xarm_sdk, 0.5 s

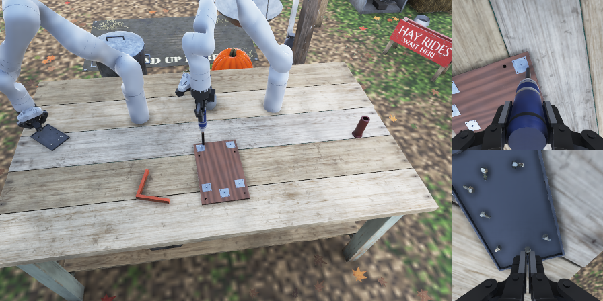R 118 -763 808, -12 -7 -99, 51 -86 0, 2. L 279 -47 967, 1 1 -100, -96 30 -1, 34. Camera 1171 -114 1844, -61 12 -78, 15 99 3
right.set_servo_cartesian([117.8, -763.1, 808.3, 179.9, 7.9, 30.9])
right.set_gripper_position(19)
left.set_servo_cartesian([279.3, -46.8, 966.9, -179.4, 0.6, -107.2])
left.set_gripper_position(341)

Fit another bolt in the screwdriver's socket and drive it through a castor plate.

right.set_servo_cartesian([178.9, -691.4, 844.7, 182.9, 7.0, 34.8])
right.set_gripper_position(0)
left.set_servo_cartesian([279.3, -46.8, 967.7, -179.5, 0.6, -107.2])
left.set_gripper_position(5)
